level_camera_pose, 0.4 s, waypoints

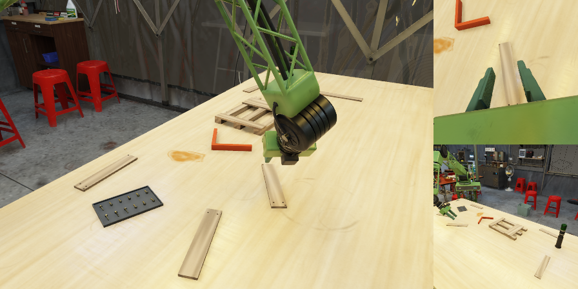R 160 421 745, -4 73 69, 100 1 5, 45. Base. Camera 506, 0 45 89, 100 0 0
R540605436496573569600501505045 B500500500

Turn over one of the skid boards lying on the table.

R540605437496573568600500505045 B473476464
